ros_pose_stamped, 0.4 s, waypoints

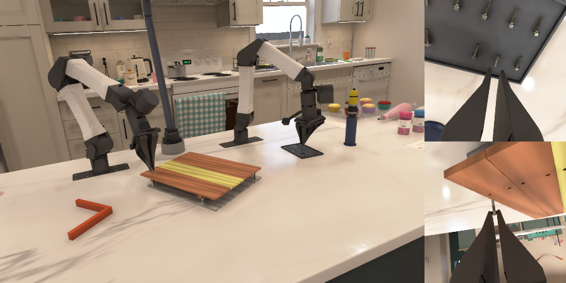R 300 -158 69, 69 9 -72, -12 99 0, 6. L 268 468 27, -1 13 -99, -100 0 1, 10. Camera 1169 -317 412, -88 38 -30, 41 91 -7
right_pose: {position: {x: 0.3005, y: -0.1585, z: 0.0686}, orientation: {x: -0.055, y: 0.925, z: 0.024, w: 0.374}}
right_gripper: {position: 0.0061}
left_pose: {position: {x: 0.2683, y: 0.4683, z: 0.0273}, orientation: {x: -0.707, y: 0.704, z: 0.050, w: 0.046}}
left_gripper: {position: 0.0098}

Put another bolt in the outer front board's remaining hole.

right_pose: {position: {x: 0.3001, y: -0.1594, z: 0.0656}, orientation: {x: -0.055, y: 0.925, z: 0.023, w: 0.375}}
right_gripper: {position: 0.0038}
left_pose: {position: {x: 0.2680, y: 0.4670, z: 0.0169}, orientation: {x: -0.716, y: 0.695, z: 0.049, w: 0.046}}
